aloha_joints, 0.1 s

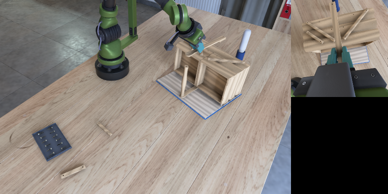R joints 12 8 5 106 19 77 -120, 399 80 1003, 17 58 -79, 96 -28 0, 17. Camera 708 -728 1533, -41 59 -69, 82 57 1
[0.212, 0.140, 0.089, 1.858, 0.330, 1.337, -2.089, 0.18]

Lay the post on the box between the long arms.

[0.211, 0.170, 0.092, 1.910, 0.385, 1.258, -2.115, 0.13]
